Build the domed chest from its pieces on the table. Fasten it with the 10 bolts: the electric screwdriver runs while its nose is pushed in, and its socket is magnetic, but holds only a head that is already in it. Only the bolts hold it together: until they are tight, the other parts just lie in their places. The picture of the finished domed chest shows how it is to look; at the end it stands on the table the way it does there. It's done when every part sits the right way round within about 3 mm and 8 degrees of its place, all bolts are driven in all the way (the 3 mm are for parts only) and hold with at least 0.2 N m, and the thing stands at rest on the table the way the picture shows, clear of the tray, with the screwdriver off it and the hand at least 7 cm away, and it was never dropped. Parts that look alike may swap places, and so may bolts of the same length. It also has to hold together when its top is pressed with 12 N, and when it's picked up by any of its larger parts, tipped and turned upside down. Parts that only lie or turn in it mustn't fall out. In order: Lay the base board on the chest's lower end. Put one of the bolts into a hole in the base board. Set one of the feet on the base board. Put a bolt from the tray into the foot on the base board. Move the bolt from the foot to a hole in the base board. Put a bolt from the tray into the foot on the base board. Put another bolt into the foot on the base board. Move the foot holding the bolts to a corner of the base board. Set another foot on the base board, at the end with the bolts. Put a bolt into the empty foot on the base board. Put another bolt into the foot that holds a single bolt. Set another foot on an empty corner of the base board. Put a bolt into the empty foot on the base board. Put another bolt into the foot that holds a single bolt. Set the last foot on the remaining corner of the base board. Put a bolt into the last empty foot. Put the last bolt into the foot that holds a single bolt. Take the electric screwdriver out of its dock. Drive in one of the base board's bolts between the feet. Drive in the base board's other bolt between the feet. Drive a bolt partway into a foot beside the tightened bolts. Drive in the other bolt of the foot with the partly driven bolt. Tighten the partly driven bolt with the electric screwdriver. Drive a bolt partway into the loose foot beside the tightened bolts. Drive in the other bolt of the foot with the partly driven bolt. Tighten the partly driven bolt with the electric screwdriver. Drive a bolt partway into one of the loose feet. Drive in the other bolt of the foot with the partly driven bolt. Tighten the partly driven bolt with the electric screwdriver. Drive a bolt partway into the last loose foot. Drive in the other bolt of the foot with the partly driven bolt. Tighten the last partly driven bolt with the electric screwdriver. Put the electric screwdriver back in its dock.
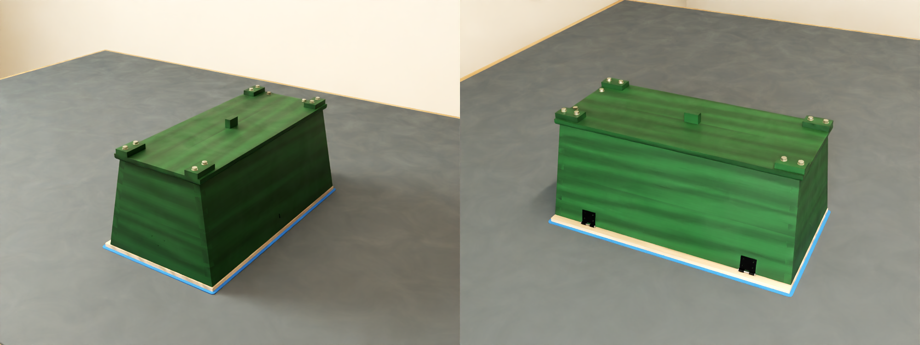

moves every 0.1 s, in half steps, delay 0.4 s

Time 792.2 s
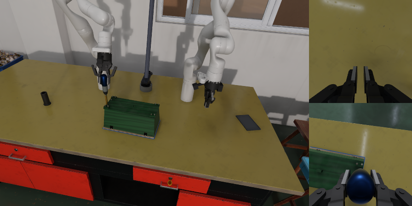C535 R438628477498590456400499503035e375535552 L576647460499600500498500600011e589529529

hold
hold
R498508499
hold
hold
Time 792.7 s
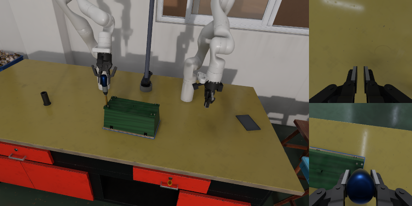C535 R438629478498590456400499503035e375534553 L576647460499600500498500600011e589529529

hold
hold
R499508502
hold
hold
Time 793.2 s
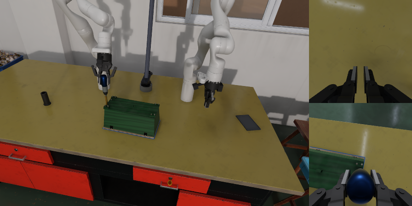C535 R438629477498590456400500503035e375535552 L576647460499600500498500600011e589529529

hold
hold
R500508500
R499508502
R499508502
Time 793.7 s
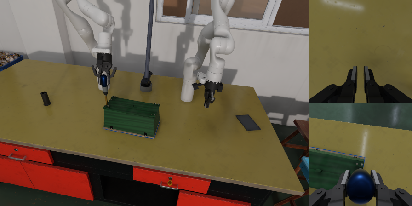C535 R438629478498590456400500503035e375535552 L576647460499600500498500600011e589529529

hold
hold
R500508500
hold
hold
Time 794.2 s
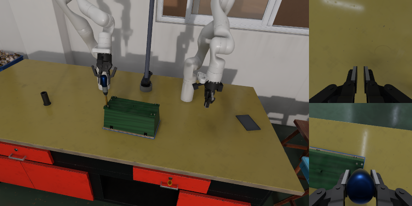C535 R438629478498590456400500503035e375535553 L576647460499600500498500600011e589529529

hold
R499508502
hold
R500508500
hold
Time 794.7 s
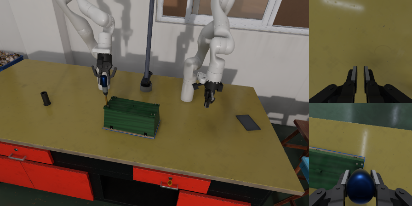C535 R438629477498590456400499503035e375535552 L576647460499600500498500600011e589529529

hold
R499508502
hold
hold
hold
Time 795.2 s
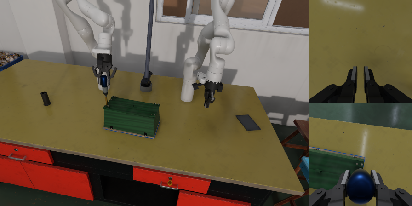C535 R438630477498590456400499503035e375535552 L576647460499600500498500600011e589529529

hold
hold
R499504502
R499500502
R499498502
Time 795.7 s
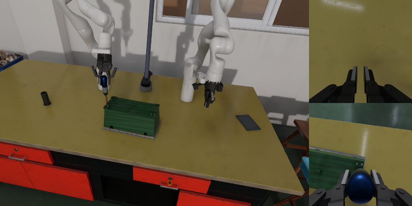C535 R438630477498590456400499503035e375535552 L576647460499600500498500600011e589529529

hold
hold
R500502500
hold
hold
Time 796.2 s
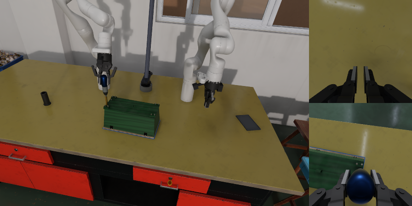C535 R438629478498590456400500503035e375535552 L576647460499600500498500600011e589529529

hold
hold
hold
hold
hold
hold
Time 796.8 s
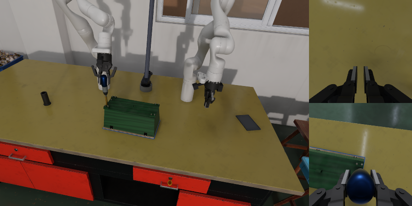C535 R438629477498590456400500503035e375535552 L576647460499600500498500600011e589529529

hold
hold
hold
hold
hold
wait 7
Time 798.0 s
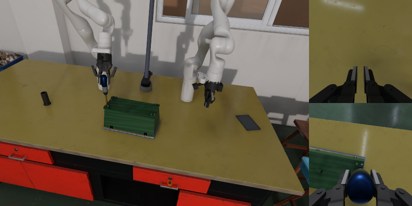C535 R438629477498590456400500503035e375535552 L576647460499600500498500600011e589529529

hold
hold
hold
hold
hold
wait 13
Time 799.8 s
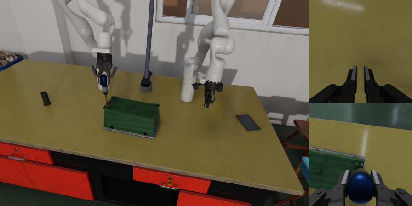C535 R438629477498590456400500503035e375535552 L576647460499600500498500600011e589529529

hold
hold
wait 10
R499498502
R500484500
R501466498
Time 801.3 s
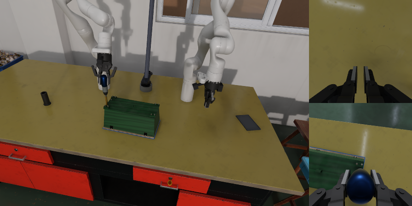C535 R438629478498590456400500503035e375535552 L576647460499600500498500600011e589529529

R500450489
R495456481
R491472473
R492486476
hold
hold
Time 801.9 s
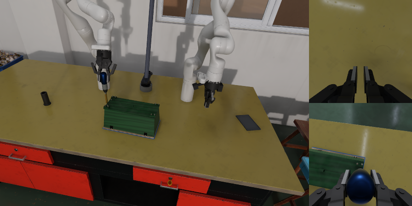C535 R438623476498590457400500503035e374535553 L576647460499600500498500600011e589529529

hold
hold
hold
hold
hold
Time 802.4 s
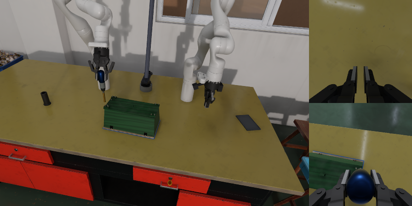C535 R436620473498590457400500503035e373535551 L576647460499600500498500600011e589529529

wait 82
R501502498
R500512496
R498520493
R496522494
R497516497
R500508500
R500502500
R500502500
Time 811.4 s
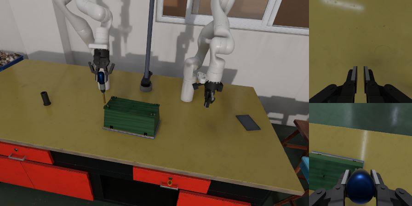C535 R436622472498590457400500503035e373536550 L576647460499600500498500600011e589529529

hold
R500502500
hold
R499502502
R497504501
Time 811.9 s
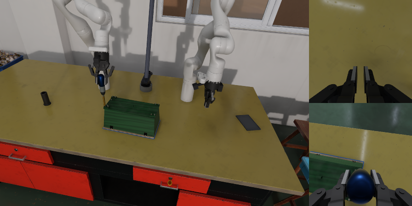C535 R436625471498590456400500503035e373536549 L576647460499600500498500600011e589529529

hold
hold
R501504503
hold
R500504504
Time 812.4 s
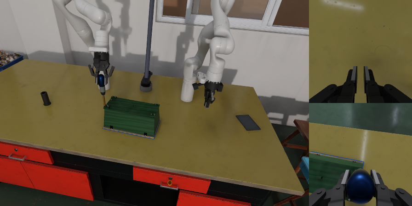C535 R436625471498590456400500503035e373536549 L576647460499600500498500600011e589529529

R499504504
R499504504
hold
R500504504
R500504504502506501500
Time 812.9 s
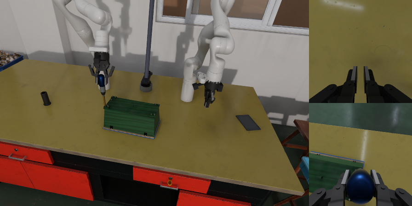C535 R436625472499590456400500503035e373536550 L576647460499600500498500600011e589529529

R499504504502520501500
R497504501500534500500
R497504501500540500500
R499502502500542500500
R499502502500542500500
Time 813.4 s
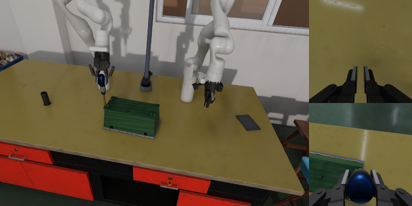C535 R436625472498590456400500505035e374536550 L576647460499600500498500600011e589529529

R500502500499540502500
R498500499499540502500
R500498500500540500500
R500498500500540500500
R502500501500540500500
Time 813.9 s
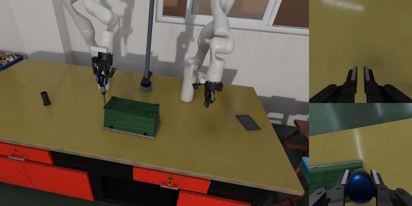C535 R436626473484590460407500538035e386533548 L576647460499600500498500600011e589529529

R502500501500540500500
R500500500500540500500
R502500501500540500500
R502500501500538500500
R500500500500538500500
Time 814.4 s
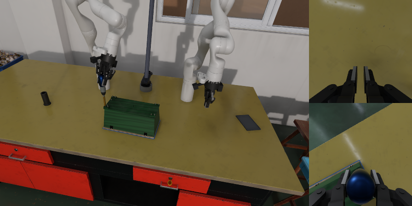C535 R435626473469590470430500571035e397535538 L576647460499600500498500600011e589529529

R500500500500534500500
R500500500500520500500
hold
R500500500
hold
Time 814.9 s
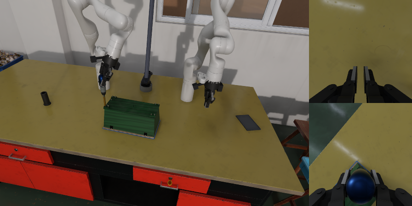C535 R435626473461590481456499590035e403538532 L576647460499600500498500600011e589529529

hold
hold
hold
hold
hold
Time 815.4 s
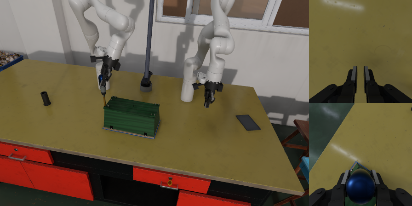C535 R435626473459590485464499593035e405539530 L576647460499600500498500600011e589529529

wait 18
R500502500
R500504500
R500508500
R500510500
R500510500
hold
R500510500
hold
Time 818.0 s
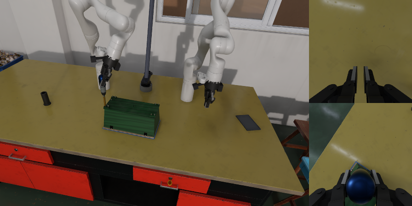C535 R435626473459590485464499593035e405539530 L576647460499600500498500600011e589529529

hold
hold
hold
R500510500
hold
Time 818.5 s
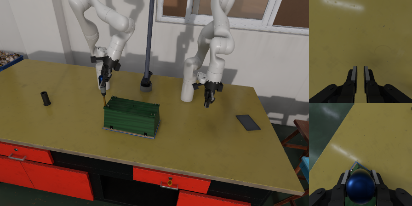C535 R435627473459590485464499593035e405539530 L576647460499600500498500600011e589529529

hold
hold
hold
hold
hold
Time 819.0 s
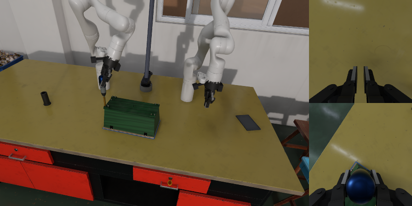C535 R435627473459590485464500593035e405539530 L576647460499600500498500600011e589529529

R500506500
R500502500
R500500500e493502497
R500498500
hold
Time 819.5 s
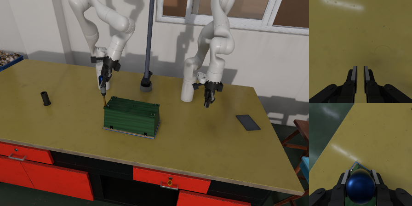C535 R435627473459590485464500593035e405539530 L576647460499600500498500600011e589529529

R500500500
hold
hold
hold
hold
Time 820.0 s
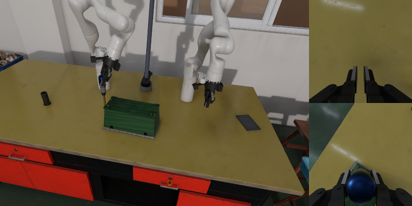C535 R435627473459590485464499593035e404539529 L576647460499600500498500600011e589529529

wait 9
R501492498
R503476499
R510460497
R526460495
R528478494
hold
R505498498
R500500500
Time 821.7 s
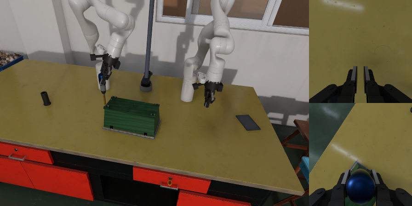C535 R436623473460590485464500593035e405539530 L576647460499600500498500600011e589529529

hold
hold
hold
hold
hold
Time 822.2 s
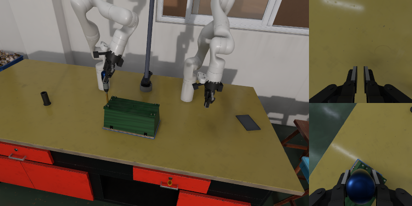C535 R440620472460590485464499593035e408540529 L576647460499600500498500600011e589529529

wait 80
R502502501
R501510503
R500518504
R500520504
R499516502
R500510500
R500504500
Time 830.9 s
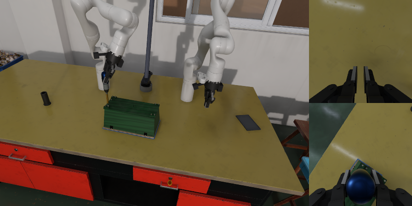C535 R440622472459590485464499593035e408540529 L576647460499600500498500600011e589529529

R500502500
R500502500
hold
R500500500
R500500500
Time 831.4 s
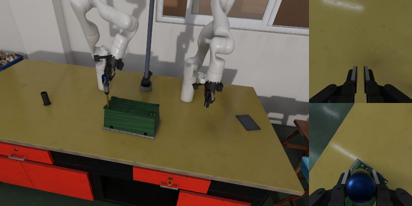C535 R440625472460590485464500593035e408540528 L576647460499600500498500600011e589529529

R500502500
hold
hold
hold
hold
R501498498
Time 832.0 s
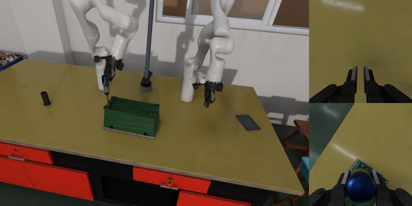C535 R440626472459590485464499593035e408540528 L576647460499600500498500600011e589529529

hold
hold
hold
R499500497
R499500497500494500500
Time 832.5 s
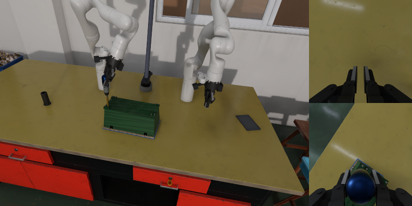C535 R440626472459590485464500593035e408540528 L576647460499600500498500600011e589529529

R501500498500478500500
R503498499498466499500
R503498499498460499500e469486525
R501498498500460500500
R500498500500460500500
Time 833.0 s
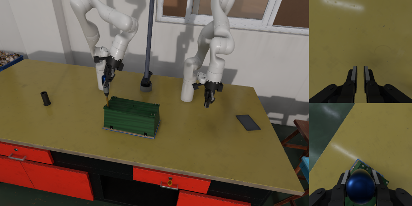C535 R440626472460590484461499592035e406540529 L576647460499600500498500600011e589529529

R501498498499460497500
R503498499499460497500
R503498499500462500500
R502500501500460500500
R500500500500460500500
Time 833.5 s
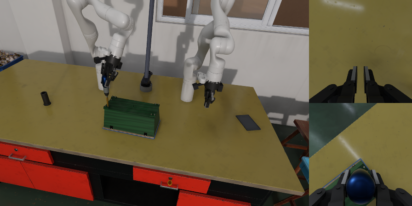C535 R440626471467590472434499575035e400537534 L576647460499600500498500600011e589529529

R500500500499460497500
R501500498499460497500
R500500500500460500500e456504515
R500500500500462500500
R501500498498462499500
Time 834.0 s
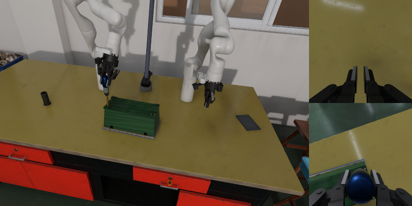C535 R440626471479590462411499546035e392534542 L576647460499600500498500600011e589529529

R501500498501466498500
hold
hold
R502500501498500499500
R500500500
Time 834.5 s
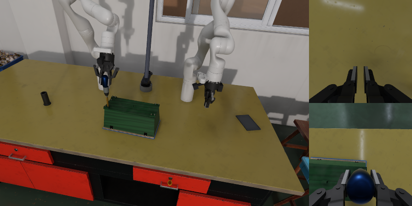C535 R441626471494590457401499512035e380535547 L576647460499600500498500600011e589529529

hold
hold
hold
hold
hold
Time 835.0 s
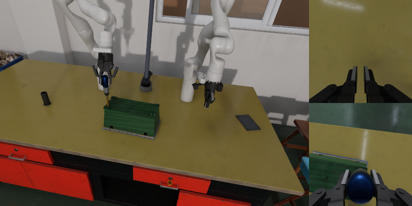C535 R441626471498590456400500504035e377536547 L576647460499600500498500600011e589529529

hold
hold
hold
hold
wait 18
R500500500
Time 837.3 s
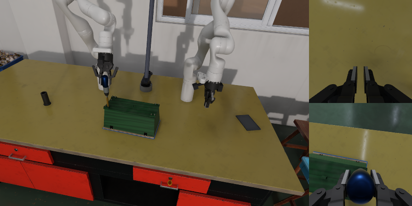C535 R441626471498590456400500504035e377536547 L576647460499600500498500600011e589529529

R499502502
hold
R499504502
R500506500
R500508500
R500508500
R500510500
R500510500
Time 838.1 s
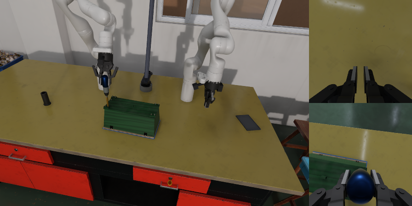C535 R441626471498590456400500504035e377535547 L576647460499600500498500600011e589529529

hold
hold
hold
hold
R500508500
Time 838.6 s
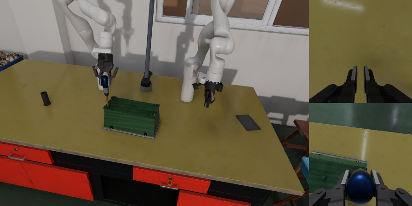C535 R441627471498590456400500504035e377535547 L576647460499600500498500600011e589529529

hold
R498510499
hold
hold
R500508500
